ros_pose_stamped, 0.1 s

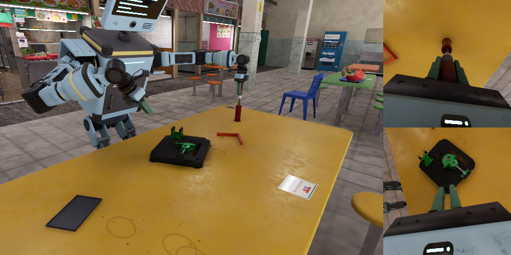R 512 -207 252, 10 60 -80, 98 -17 0, 14. L 501 621 211, 0 0 -100, -1 100 0, 30. Base. Camera 1230 -828 529, -58 74 -35, 78 63 3
right_pose: {position: {x: 0.5120, y: -0.2069, z: 0.2519}, orientation: {x: -0.726, y: -0.609, z: -0.244, w: 0.205}}
right_gripper: {position: 0.0135}
left_pose: {position: {x: 0.5008, y: 0.6213, z: 0.2109}, orientation: {x: -0.003, y: 1.000, z: 0.002, w: 0.001}}
left_gripper: {position: 0.0299}
base: {forward: 0.0000, left: 0.0000, turn_left: 0.000}

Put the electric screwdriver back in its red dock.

right_pose: {position: {x: 0.5119, y: -0.2071, z: 0.2519}, orientation: {x: -0.726, y: -0.609, z: -0.245, w: 0.206}}
left_pose: {position: {x: 0.5006, y: 0.6210, z: 0.1870}, orientation: {x: -0.003, y: 1.000, z: 0.002, w: 0.002}}
left_gripper: {position: 0.0008}
base: {forward: 0.0000, left: -0.0002, turn_left: 0.000}
